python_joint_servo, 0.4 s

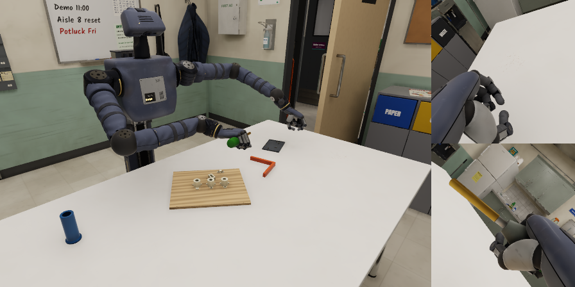R joints 62 12 -85 98 -6 -60 67, 583 130 163, 58 16 -80, 66 49 57, 0, tips 36 62 103, 19 35 72, 5 33 72, -9 28 69, -21 28 68. L joints 57 86 -75 85 61 -35 57, 525 608 106, 15 -10 -98, -80 -60 -6, 3, tips 17 -34 106, 18 -60 108, 6 -44 74, -10 -40 66, -22 -39 60. Torso joints 667. Camera 1186 -616 624, -66 63 -41, 69 73 0
right.servo_j([1.090, 0.204, -1.487, 1.709, -0.104, -1.055, 1.161])
right.gripper.move(0.000)
right.move_thumb(0.036, 0.062, 0.103)
right.move_index(0.019, 0.035, 0.072)
right.move_middle(0.005, 0.033, 0.072)
right.move_ring(-0.009, 0.028, 0.069)
right.move_little(-0.021, 0.028, 0.068)
left.servo_j([0.990, 1.499, -1.313, 1.489, 1.063, -0.619, 0.998])
left.gripper.move(0.003)
left.move_thumb(0.017, -0.034, 0.106)
left.move_index(0.018, -0.060, 0.108)
left.move_middle(0.006, -0.044, 0.074)
left.move_ring(-0.010, -0.040, 0.066)
left.move_little(-0.022, -0.039, 0.060)
torso.move(0.667)

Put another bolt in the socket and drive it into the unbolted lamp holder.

right.servo_j([1.093, 0.204, -1.486, 1.713, -0.096, -1.060, 1.156])
right.move_thumb(0.034, 0.066, 0.102)
right.move_index(0.021, 0.046, 0.055)
right.move_middle(0.004, 0.043, 0.056)
right.move_ring(-0.010, 0.042, 0.050)
right.move_little(-0.022, 0.041, 0.046)
left.servo_j([0.946, 1.451, -1.294, 1.677, 0.676, -1.071, 1.789])
left.move_index(0.018, -0.059, 0.108)
left.move_little(-0.021, -0.039, 0.060)
